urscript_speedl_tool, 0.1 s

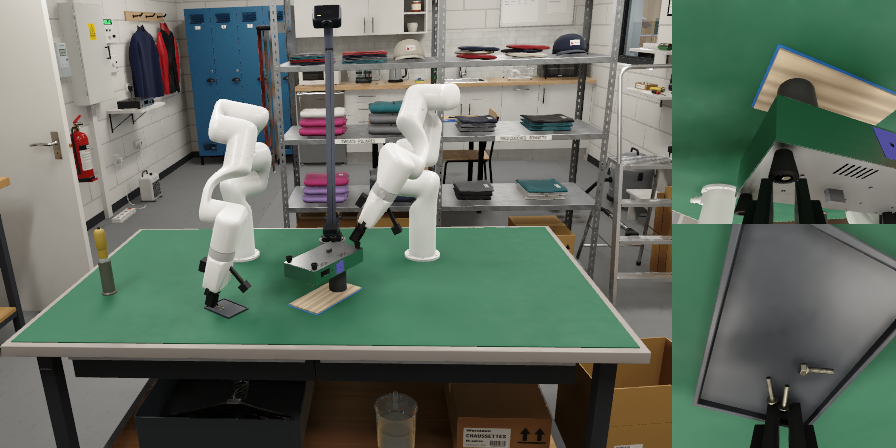R -401 766 1616, -29 95 9, -29 0 -96, 6. L 47 609 1713, -51 85 13, -26 -1 -97, 14. Camera 797, -1 32 95, 100 3 0

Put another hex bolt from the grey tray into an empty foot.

speedl(in_tool([-0.003, 0.002, -0.019, 0.00, 0.00, 0.00]), a=5) # right
rq_move(255) # right
speedl(in_tool([-0.007, 0.001, -0.012, 0.00, 0.00, 0.00]), a=5) # left
rq_move(195) # left
